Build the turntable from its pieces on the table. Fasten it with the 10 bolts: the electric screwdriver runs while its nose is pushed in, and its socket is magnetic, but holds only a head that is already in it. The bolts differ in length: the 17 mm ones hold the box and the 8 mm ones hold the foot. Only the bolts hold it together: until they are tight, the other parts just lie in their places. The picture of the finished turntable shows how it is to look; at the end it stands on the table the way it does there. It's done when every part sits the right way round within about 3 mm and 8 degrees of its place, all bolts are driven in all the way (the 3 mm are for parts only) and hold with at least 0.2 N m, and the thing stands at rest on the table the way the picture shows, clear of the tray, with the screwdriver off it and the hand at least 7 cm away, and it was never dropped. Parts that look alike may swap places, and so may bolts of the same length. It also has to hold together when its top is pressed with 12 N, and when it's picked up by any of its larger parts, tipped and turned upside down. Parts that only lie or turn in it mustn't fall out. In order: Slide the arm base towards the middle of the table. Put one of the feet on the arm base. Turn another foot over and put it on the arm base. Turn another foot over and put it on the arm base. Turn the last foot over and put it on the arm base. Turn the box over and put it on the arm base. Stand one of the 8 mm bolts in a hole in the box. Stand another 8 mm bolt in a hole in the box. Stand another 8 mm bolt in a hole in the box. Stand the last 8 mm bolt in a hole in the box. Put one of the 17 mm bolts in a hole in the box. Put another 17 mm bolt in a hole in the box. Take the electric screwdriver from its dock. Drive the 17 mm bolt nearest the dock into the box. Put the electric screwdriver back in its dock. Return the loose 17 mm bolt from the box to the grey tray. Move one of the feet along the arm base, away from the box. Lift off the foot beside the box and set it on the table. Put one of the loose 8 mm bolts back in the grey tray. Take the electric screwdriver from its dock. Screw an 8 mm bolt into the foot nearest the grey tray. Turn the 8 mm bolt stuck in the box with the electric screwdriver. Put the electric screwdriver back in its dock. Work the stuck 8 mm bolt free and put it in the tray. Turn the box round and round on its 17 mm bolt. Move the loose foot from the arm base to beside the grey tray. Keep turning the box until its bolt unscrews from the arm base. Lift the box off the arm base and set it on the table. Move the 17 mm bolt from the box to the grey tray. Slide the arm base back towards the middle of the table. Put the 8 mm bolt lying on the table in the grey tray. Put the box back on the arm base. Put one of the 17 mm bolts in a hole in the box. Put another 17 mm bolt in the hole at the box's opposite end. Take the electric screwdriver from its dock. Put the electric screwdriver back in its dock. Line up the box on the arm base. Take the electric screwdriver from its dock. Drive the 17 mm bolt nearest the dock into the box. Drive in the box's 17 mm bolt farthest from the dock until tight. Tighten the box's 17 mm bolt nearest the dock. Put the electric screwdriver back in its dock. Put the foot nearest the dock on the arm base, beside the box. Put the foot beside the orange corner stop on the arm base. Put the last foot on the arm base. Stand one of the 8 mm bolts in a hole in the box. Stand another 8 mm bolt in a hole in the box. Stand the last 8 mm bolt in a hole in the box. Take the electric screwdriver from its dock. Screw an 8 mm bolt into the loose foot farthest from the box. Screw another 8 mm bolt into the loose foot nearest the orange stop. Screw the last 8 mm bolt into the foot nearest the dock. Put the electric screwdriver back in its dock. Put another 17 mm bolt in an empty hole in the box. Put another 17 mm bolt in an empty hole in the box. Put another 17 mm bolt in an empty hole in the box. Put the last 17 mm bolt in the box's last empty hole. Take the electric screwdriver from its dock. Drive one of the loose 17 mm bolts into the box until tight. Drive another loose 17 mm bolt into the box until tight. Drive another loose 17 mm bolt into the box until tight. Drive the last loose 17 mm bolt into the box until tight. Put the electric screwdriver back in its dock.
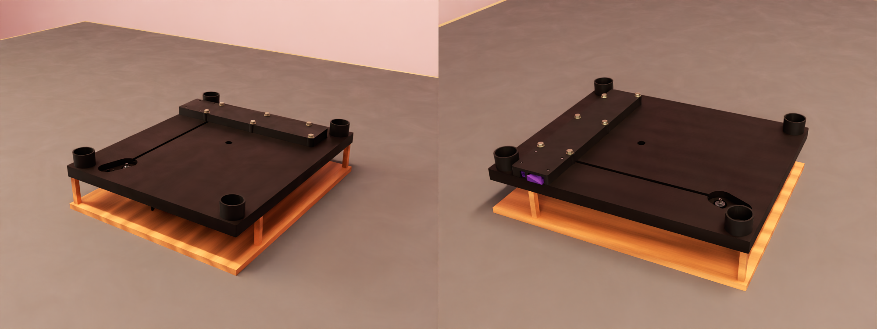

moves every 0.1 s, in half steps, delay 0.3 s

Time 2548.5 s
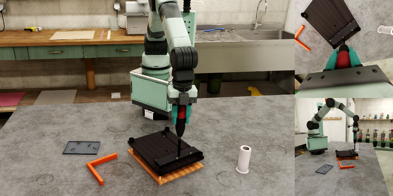C524 R534625474500600502600500506034e518523540

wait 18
R501498502
R502498503497500499500
R502500503
R501504502
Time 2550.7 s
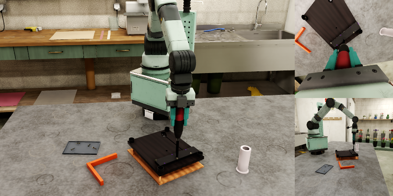C524 R534627474500600503600500506034e518523540

R500508500
R500508500
R500506500
hold
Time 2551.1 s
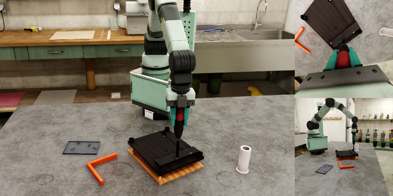C524 R534628475500600501600500506034e518523540

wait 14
R500496500
R500494500
R500488500
R500484500
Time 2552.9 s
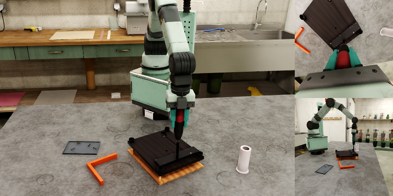C524 R534629475500600501600500506034e518523540

R500480500
R504478500
R519474505
R539474512
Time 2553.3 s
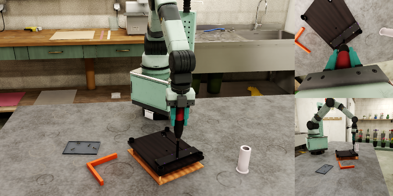C524 R534626475500600501600500506034e518522541

R566480523
R582490527
R586496530503500501500
R569502525
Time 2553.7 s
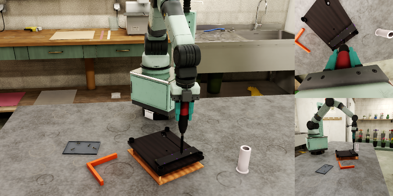C524 R541622477500600501600500506034e522520543

R548512516
R526520510
R509514504
hold
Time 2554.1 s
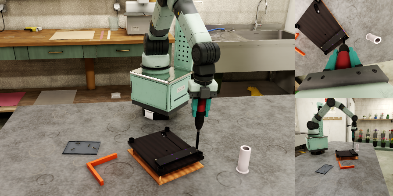C524 R556623482499600502600500506034e529520544

hold
R500498500
hold
hold
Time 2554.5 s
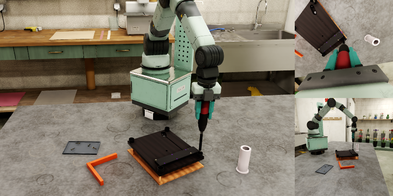C524 R557625483500600503600500506034e530521544

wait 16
R500504500
R502514499
R502520499
R502514499
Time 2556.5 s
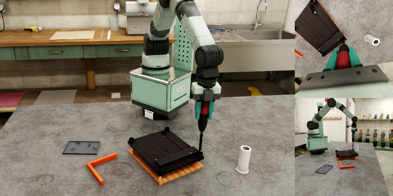C524 R557625483500600502600500506034e530521544

R500506500
hold
hold
hold
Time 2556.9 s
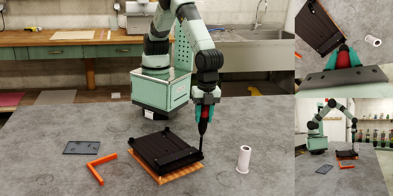C524 R557629483500600503600500506034e530522542

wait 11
R500500500
R500504500
R500506500
R500504500
hold
hold
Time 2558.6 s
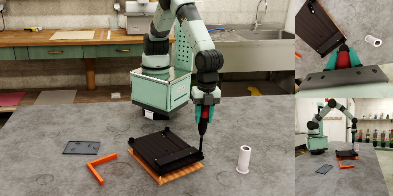C524 R557629483500600502600500506034e530523542

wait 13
R498498501
hold
R498500501
R500502500
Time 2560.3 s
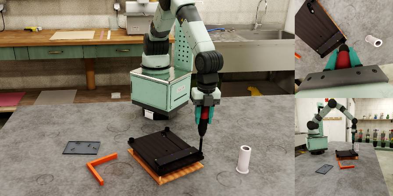C524 R557630483500600502600500506034e530523542

R500502500
R500502500
hold
hold
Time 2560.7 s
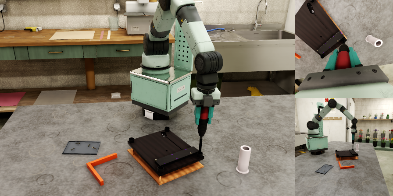C524 R557630483500600503600500506034e530523542

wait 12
R499502503
hold
R497502502
R497502499
R498502497
R501502497
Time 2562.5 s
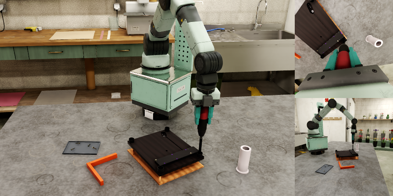C524 R557630483500600502600500506034e530523542

R502502499
R503502501
R503502501
R503502501
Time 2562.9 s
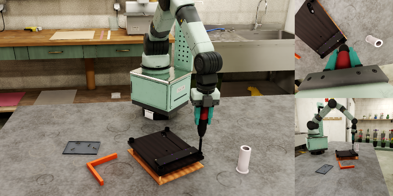C524 R557630483500600503600500506034e530523542

R502502503
R500502504
R497502504
R497502502
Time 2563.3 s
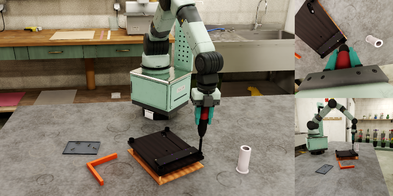C524 R557630483499600502600501506034e531523542

R497502499
R496502497
R498502497
R500502496
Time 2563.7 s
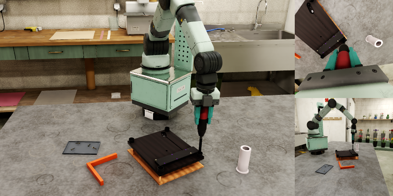C524 R557630483500600502600500506034e530522542

R503502496
R503502498
R503502501
R504502503
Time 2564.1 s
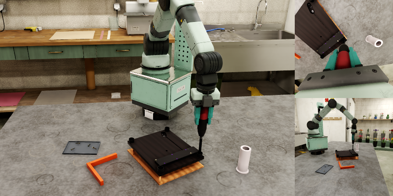C524 R557630483500600503600500506034e530523541

hold
hold
hold
hold
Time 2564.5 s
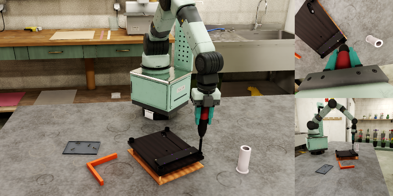C524 R557630483499600502600501506034e531523542

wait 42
R500502500
R498502501
R498504501
R501506502
hold
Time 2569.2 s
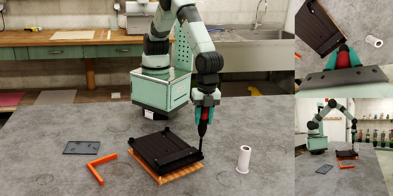C524 R557630483499600502600500506034e531523542

hold
R500504500
hold
hold
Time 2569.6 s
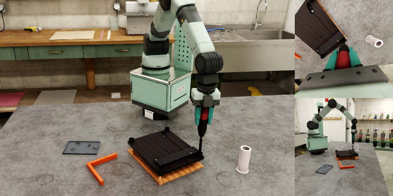C524 R557631483499600502600500506034e531523542

hold
hold
R501506502
hold
R500504500
R500504500
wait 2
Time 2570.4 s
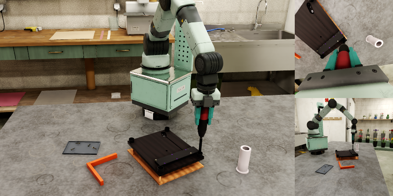C524 R557631483499600502600501506034e531523542

hold
hold
hold
hold
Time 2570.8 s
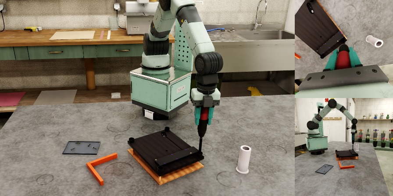C524 R557631483499600502600500506034e531523542

hold
R501506502
hold
hold
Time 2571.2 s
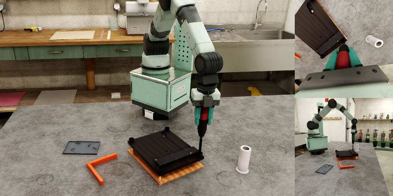C524 R557631483499600502600501506034e531523542

R500504500
hold
hold
hold
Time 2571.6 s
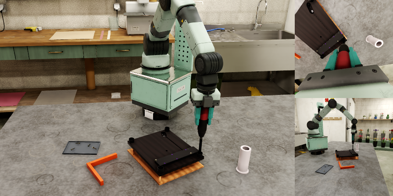C524 R557631483499600502600501506034e531523542

hold
R501506502
hold
hold
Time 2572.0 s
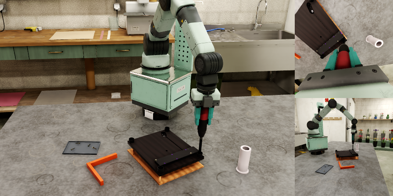C524 R557631483499600502600500506034e531523542

R500504500
hold
hold
hold
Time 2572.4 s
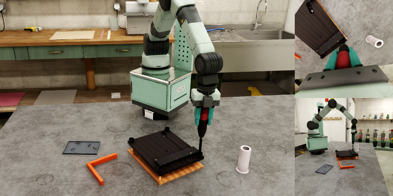C524 R557631483499600502600500506034e531523542

hold
hold
R501506502
hold
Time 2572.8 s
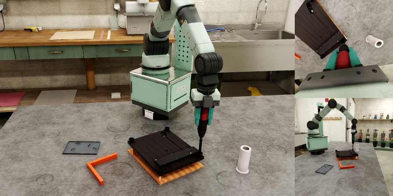C524 R557631483499600502600500506034e531523542

hold
R500504500
hold
hold
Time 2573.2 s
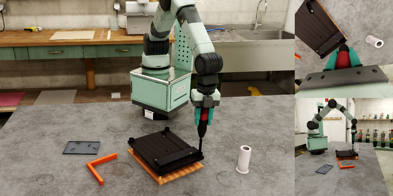C524 R557631483499600502600501506034e531523542

hold
hold
hold
hold
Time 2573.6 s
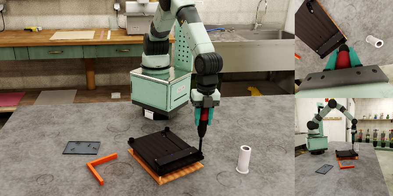C524 R557631483499600502600500506034e531523541

hold
hold
hold
hold
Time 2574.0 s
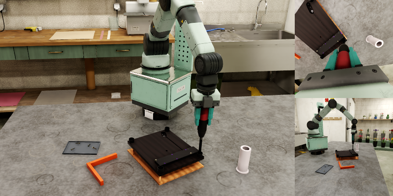C524 R557631483499600502600500506034e531523541

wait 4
R501506502
hold
hold
R500504500
hold
hold
hold
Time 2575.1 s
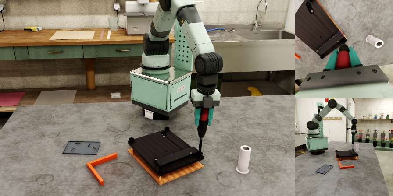C524 R557632483499600502600501506034e531523541

hold
hold
hold
hold
